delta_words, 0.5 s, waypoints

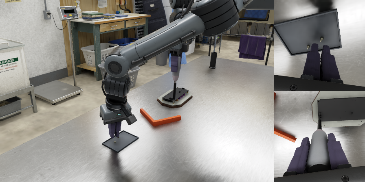R 174 323 1038, -1 100 0, 46 0 89, 32. L -79 474 742, -10 97 21, -90 0 -44, 8. Base. Camera 513, 0 39 92, 100 0 0

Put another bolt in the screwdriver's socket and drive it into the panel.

R down 1 tipaway 0 close 32 L left 2 down 11 away 3 tipaway 1 cw 1 open 1 B500500500
